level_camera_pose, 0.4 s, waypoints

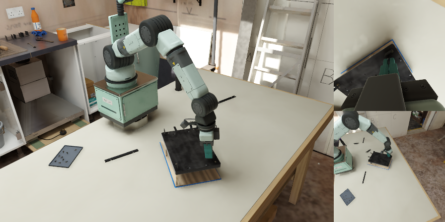R 143 730 921, 11 99 -2, -17 0 -99, 6. Camera 838, -2 50 87, 100 3 0
R536683480511599498483500401006

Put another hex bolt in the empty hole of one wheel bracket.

R536685480510599498482500402000
